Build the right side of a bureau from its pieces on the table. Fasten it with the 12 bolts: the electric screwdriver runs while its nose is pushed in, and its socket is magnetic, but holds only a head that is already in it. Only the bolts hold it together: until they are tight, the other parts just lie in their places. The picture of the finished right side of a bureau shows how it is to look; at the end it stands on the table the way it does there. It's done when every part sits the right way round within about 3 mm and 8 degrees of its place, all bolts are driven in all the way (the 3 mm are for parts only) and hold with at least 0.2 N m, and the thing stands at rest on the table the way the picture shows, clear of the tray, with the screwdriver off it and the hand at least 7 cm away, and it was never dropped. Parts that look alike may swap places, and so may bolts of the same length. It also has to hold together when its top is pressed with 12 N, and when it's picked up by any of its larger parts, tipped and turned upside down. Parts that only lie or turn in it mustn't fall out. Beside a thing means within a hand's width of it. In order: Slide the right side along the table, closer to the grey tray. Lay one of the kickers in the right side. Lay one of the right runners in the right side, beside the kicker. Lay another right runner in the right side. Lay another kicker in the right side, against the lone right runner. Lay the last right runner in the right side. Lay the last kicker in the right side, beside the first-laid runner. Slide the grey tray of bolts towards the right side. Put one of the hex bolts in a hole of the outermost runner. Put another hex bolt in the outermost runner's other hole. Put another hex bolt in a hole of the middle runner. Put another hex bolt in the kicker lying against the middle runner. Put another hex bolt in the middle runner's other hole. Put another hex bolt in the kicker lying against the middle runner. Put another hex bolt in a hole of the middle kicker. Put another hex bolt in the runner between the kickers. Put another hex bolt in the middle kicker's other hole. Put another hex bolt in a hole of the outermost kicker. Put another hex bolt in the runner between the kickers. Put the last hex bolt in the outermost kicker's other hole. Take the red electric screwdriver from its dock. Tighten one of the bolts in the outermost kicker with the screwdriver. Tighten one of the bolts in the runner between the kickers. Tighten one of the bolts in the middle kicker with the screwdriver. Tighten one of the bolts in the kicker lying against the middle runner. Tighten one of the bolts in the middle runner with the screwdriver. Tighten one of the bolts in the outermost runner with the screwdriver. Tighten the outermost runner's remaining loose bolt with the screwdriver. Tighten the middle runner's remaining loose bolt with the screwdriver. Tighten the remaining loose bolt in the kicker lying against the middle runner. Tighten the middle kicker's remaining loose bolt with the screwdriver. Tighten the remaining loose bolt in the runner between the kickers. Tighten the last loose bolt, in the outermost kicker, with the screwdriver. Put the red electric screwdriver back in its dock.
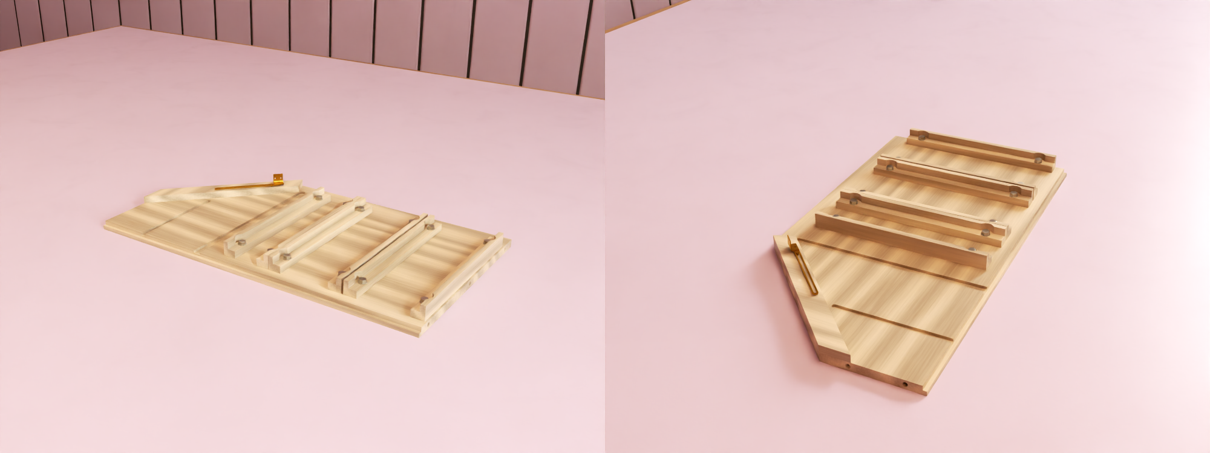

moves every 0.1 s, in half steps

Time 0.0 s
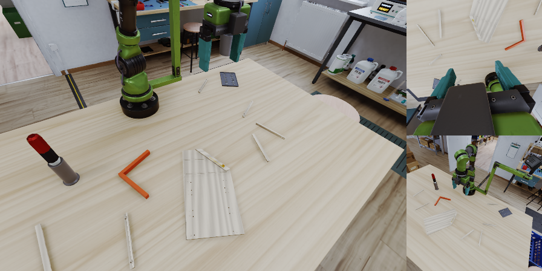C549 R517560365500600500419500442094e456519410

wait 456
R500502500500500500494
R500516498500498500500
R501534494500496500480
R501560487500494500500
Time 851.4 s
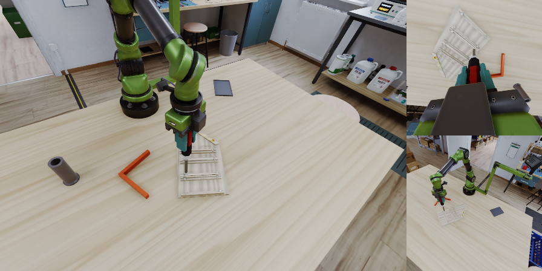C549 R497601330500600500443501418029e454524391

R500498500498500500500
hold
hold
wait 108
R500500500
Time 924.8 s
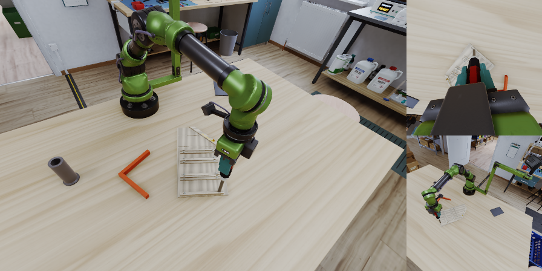C549 R525606315500600500443501418029e474543374

hold
hold
hold
hold
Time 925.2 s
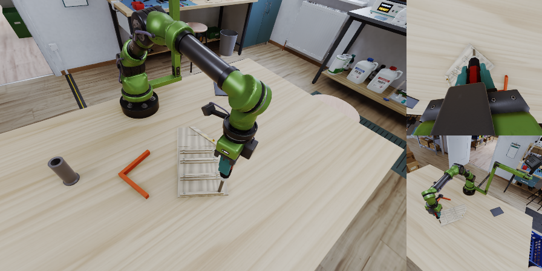C549 R525606315500600500443500418029e474543374

hold
hold
hold
hold
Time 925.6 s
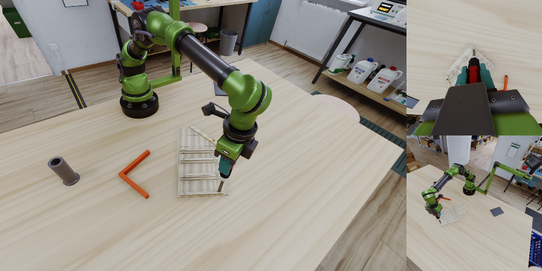C549 R525606315500600500443500418029e474543374

hold
R500506500
hold
hold
R500508500
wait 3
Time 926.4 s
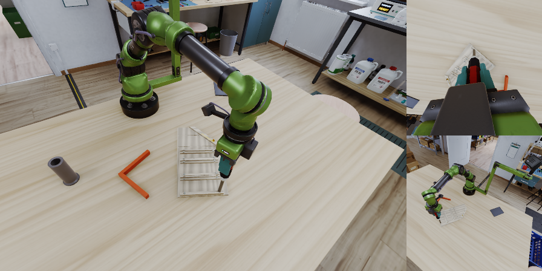C549 R525606315500600501443501418028e474543374

R500508500
hold
hold
hold
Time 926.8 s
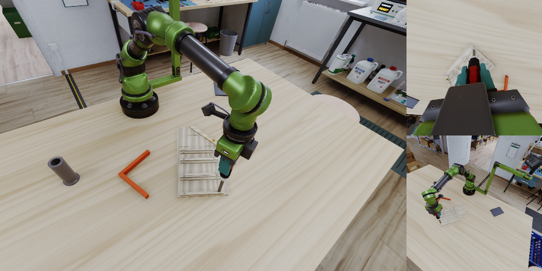C549 R525606316500600501443501418029e474543374

hold
hold
hold
hold
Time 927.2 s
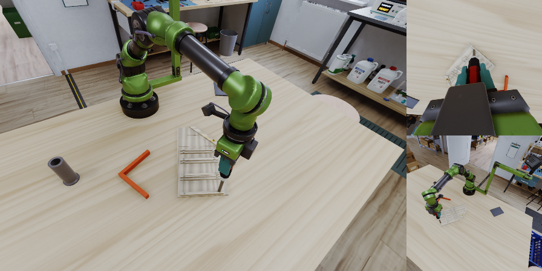C549 R525606316500600501443501418029e474543374

R500508500
R500510502
R500512502
hold
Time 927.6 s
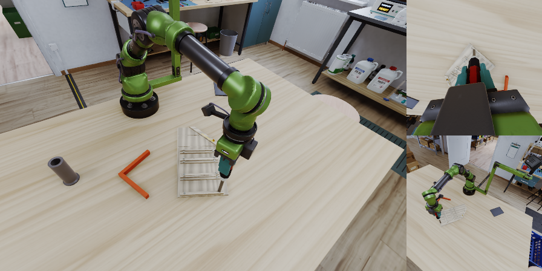C549 R525607316500600500443500418029e474543374

R500512500
hold
hold
hold
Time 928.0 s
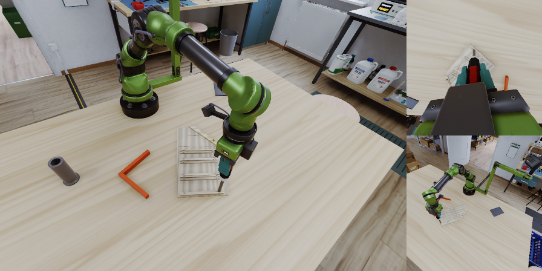C549 R525607316500600500443500418029e474543374

hold
R500512500
hold
hold
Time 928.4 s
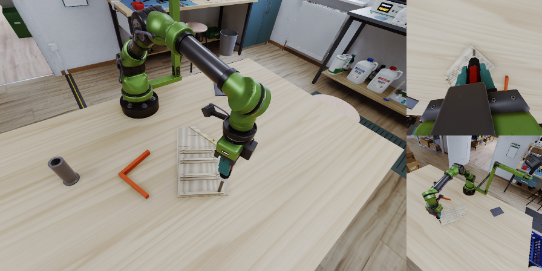C549 R525607316500600500443500418029e474543374

hold
hold
hold
hold
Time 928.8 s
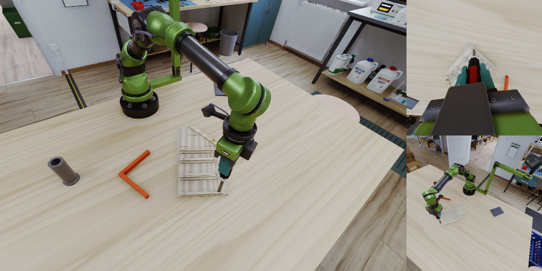C549 R525607316500600500443500418029e474543374

R500512500
hold
hold
hold
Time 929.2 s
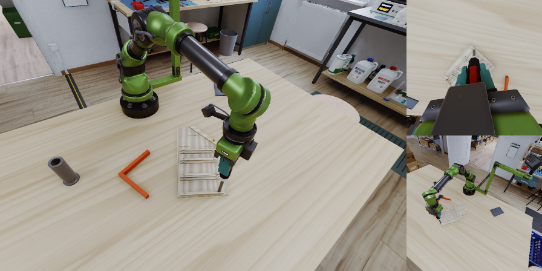C549 R525607316500600500443500418029e474543374

hold
hold
hold
hold
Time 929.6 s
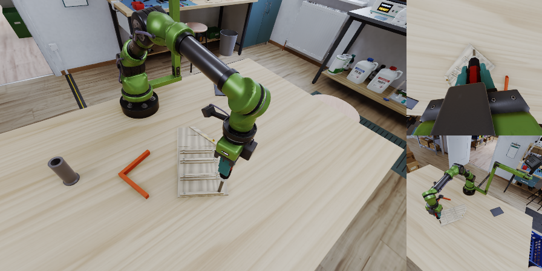C549 R525607316500600500443500418029e474543374

R500512502
hold
hold
hold
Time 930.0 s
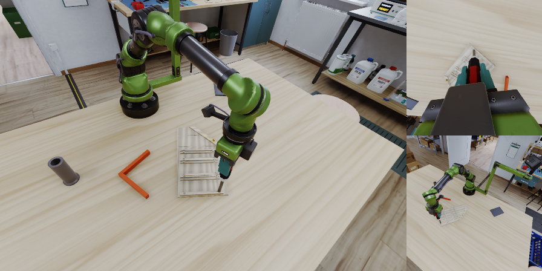C549 R525608316500600500443500418029e474543374

hold
hold
R500512500
hold
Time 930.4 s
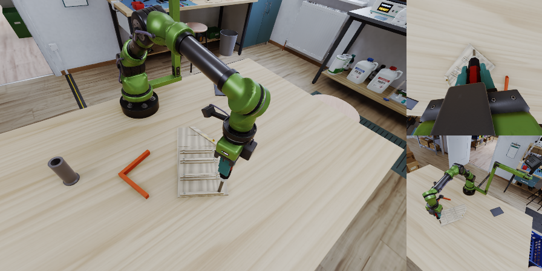C549 R525608316500600500443500418029e474543374

hold
hold
R500512500
hold
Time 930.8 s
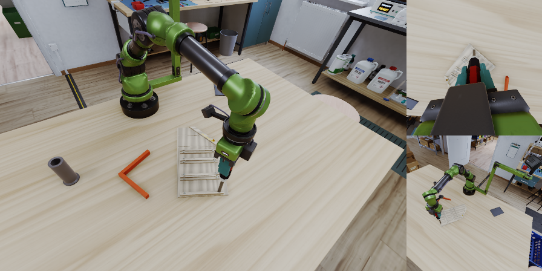C549 R525608316500600500443500418029e474543374

hold
R500512500
hold
hold
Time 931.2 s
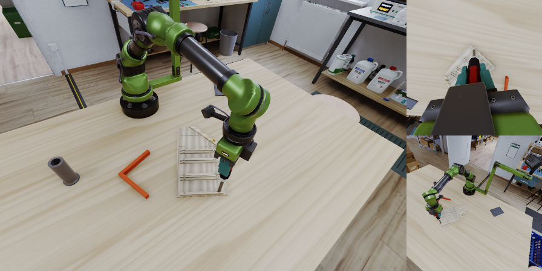C549 R525608316500600500443500418029e474543374

hold
hold
hold
hold
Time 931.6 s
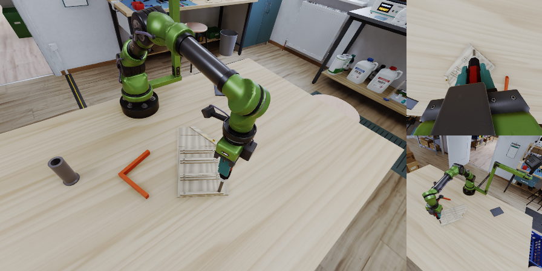C549 R525608316500600500443500418029e474543374

R500510500
R500500502
R501494504498500500500
R507498511495500503500
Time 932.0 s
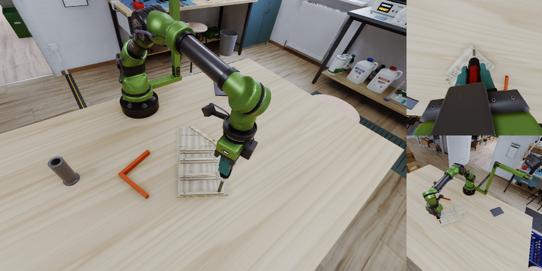C549 R525607316500600499443500418029e474543374

R512500518489500507500
R516502523488500509500
R518504523486500511500e511492520
R518506524486500511500
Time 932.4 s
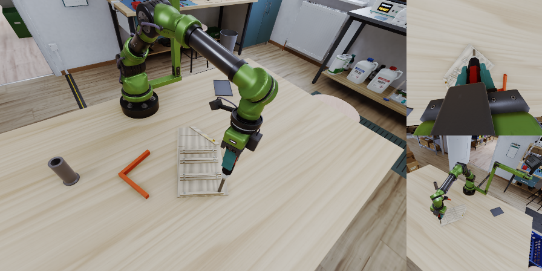C549 R528607319494599490443488418029e477540379

R518506524484500512500
R519508526484500512500
R518508524484500512500
R516510523486500510500
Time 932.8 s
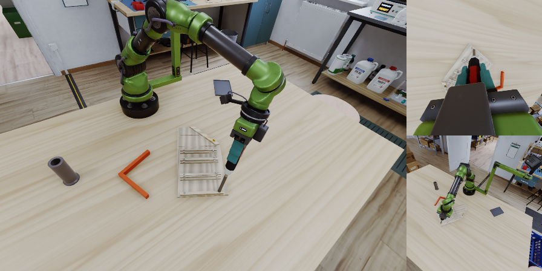C549 R532609325482595475446469422029e482539385

R513508520488500509500
R510508514490500509500
R507502511493500506500
R504492507
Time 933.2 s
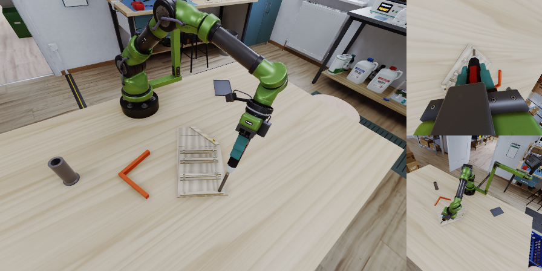C549 R534610328476591466448458425029e485540389

R501480504503500497500
R494470499510500491500
R485470497518500488500
R479474497523500484500
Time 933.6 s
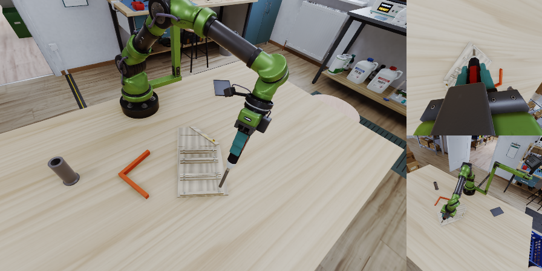C549 R533605329481594473446467422029e482537388

R477480497526500481500
R474484496526500481500
R474490496524500482500
R479494497521500485500
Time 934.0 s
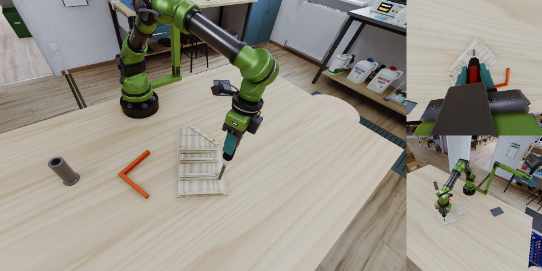C549 R528602328493599490444488418029e473535384

R485496497516500488500
R493498498509500494500
hold
hold
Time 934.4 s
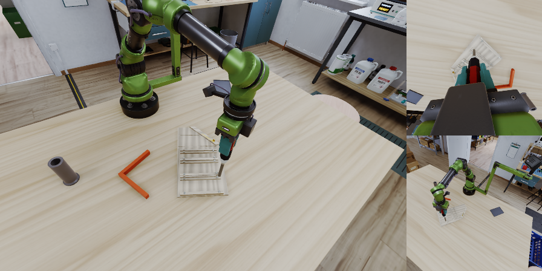C549 R526602328500600500443500418029e471535382

hold
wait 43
R499500502
R495506503
R493510506
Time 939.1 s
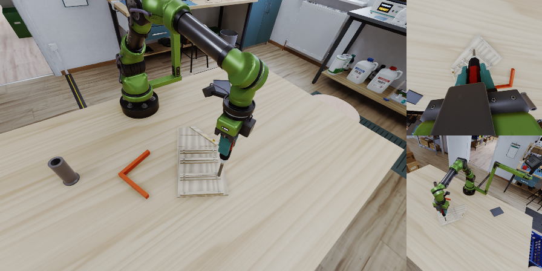C549 R525602328500600500443500418029e470534382

R495512503
R497510503
hold
hold
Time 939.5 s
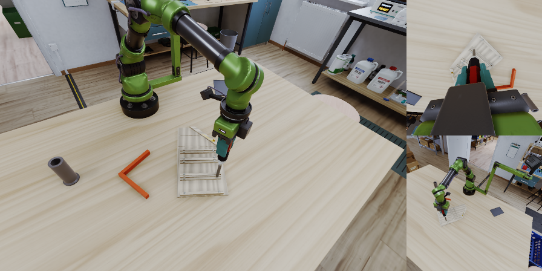C549 R524605329500600500443500418029e470534382

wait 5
R500500500
hold
R500502500
R500502500
R500502500
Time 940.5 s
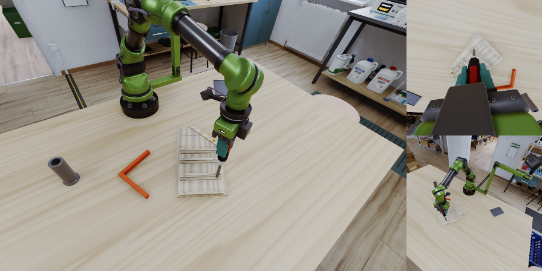C549 R524605329500600500443500418029e470534382

R500504500
hold
R502506500
hold
R500508500
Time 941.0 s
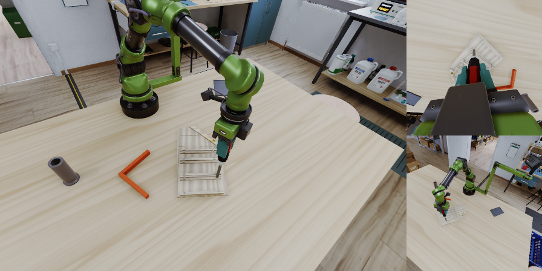C549 R525606328500600500443500418029e470534382

hold
hold
R500504500
R500506500
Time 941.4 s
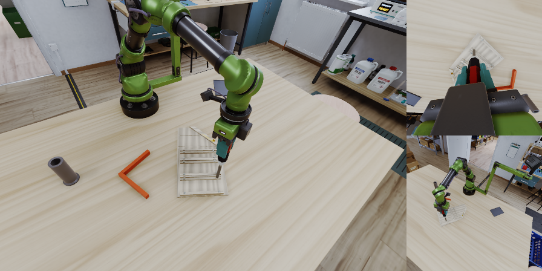C549 R525606328500600500443500418029e470534382

hold
hold
hold
hold
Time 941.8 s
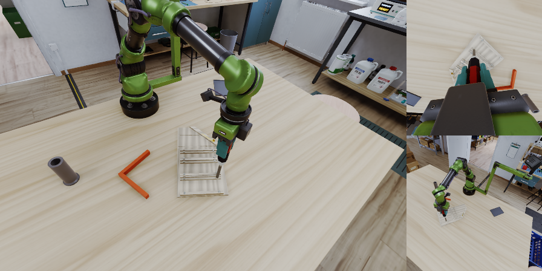C549 R525606328500600500443500418029e470534382

hold
hold
hold
hold
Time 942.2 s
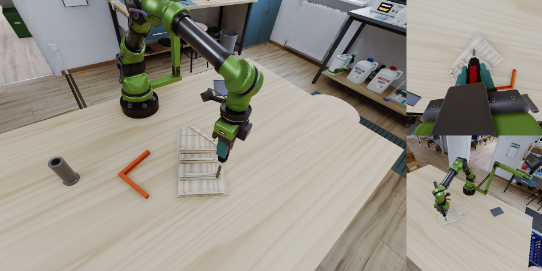C549 R525606328500600500443500418029e470534382

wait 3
R500506500
hold
hold
R498506500
hold
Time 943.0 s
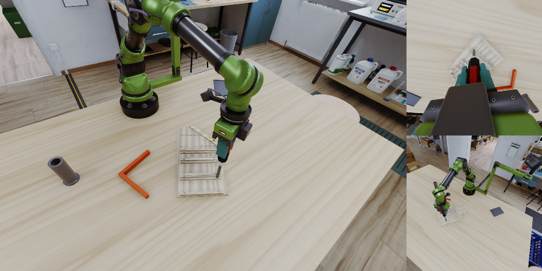C549 R525606328500600500443500418029e470534382

R500508500
R500508500
hold
hold
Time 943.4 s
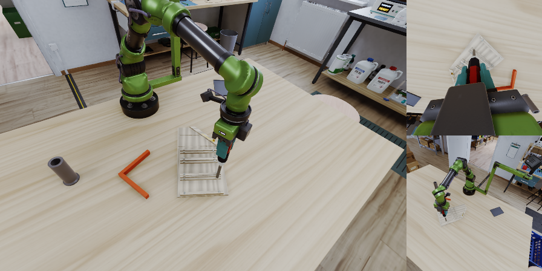C549 R525606328500600500443500418029e470534382

hold
hold
hold
hold
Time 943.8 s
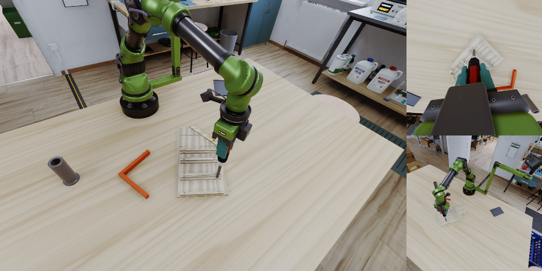C549 R525606328500600500443500418029e470534382

hold
R500508500
R500510500
R498512500
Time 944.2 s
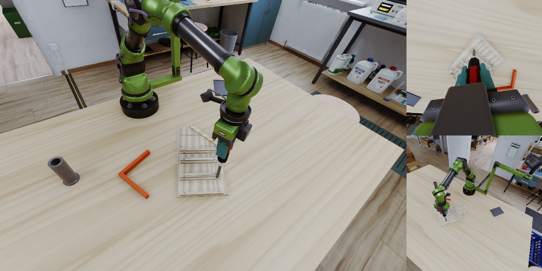C549 R525607328500600500443500418029e470534382

hold
hold
R500510500500500500500
hold
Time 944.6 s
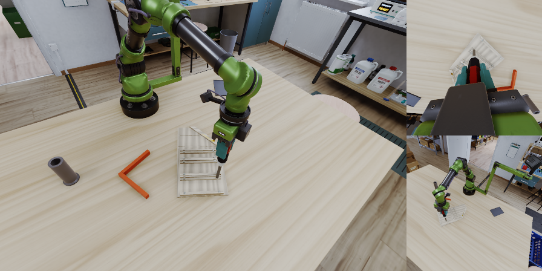C549 R524607328500600500443500418029e470534382

hold
hold
R498510500
hold
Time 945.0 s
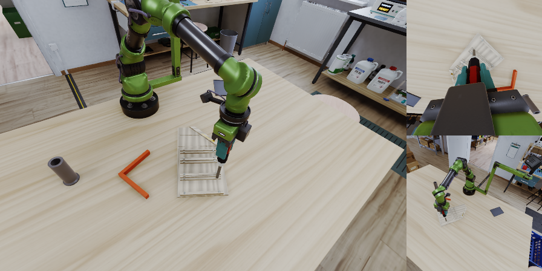C549 R524607328500600500443500418029e470534382

R500510500
hold
R500510500
hold
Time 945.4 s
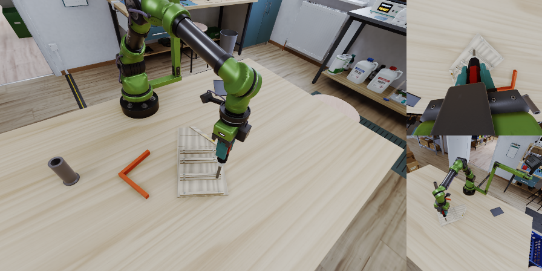C549 R525607328500600500443500418029e470534382

hold
hold
R500510500
hold
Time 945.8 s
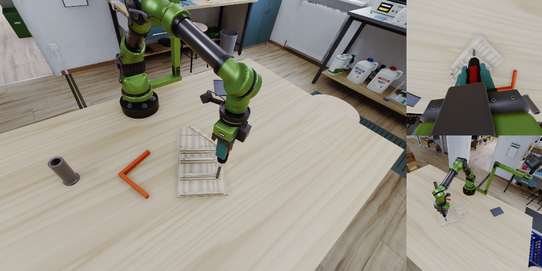C549 R524607328500600500443500418029e470534382

hold
R500510500
hold
hold
